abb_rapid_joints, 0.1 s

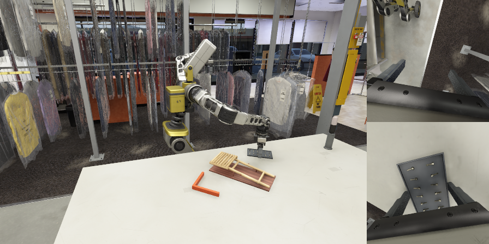R joints 44 81 -62 100 81 -74 50, 369 -447 13, 0 1 -100, -53 -85 -1, 96. L joints -7 127 23 81 126 -107 7, 361 438 416, 0 0 -100, -1 100 0, 110. Torso joints 351. Base. Camera -371 -1429 630, 23 91 -34, 97 -25 -2
T_ROB_R: MoveAbsJ [44.3,81.5,-62.4,99.6,80.9,-73.7,49.8], vmax, fine, tool0;
T_ROB_R: g_MoveTo 95.8;
T_ROB_L: MoveAbsJ [-6.6,127.4,23.1,80.9,126.3,-107.4,7.0], vmax, fine, tool0;
T_ROB_L: g_MoveTo 110.0;
Set_torso [350.5];
Set_base [0.0,0.0,0.0];

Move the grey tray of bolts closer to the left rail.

T_ROB_R: MoveAbsJ [44.5,81.6,-62.2,99.9,80.8,-74.0,49.9], vmax, fine, tool0;
T_ROB_R: g_MoveTo 85.7;
T_ROB_L: MoveAbsJ [-6.4,127.3,23.0,80.9,126.2,-107.5,6.9], vmax, fine, tool0;
Set_base [0.1,0.0,0.0];
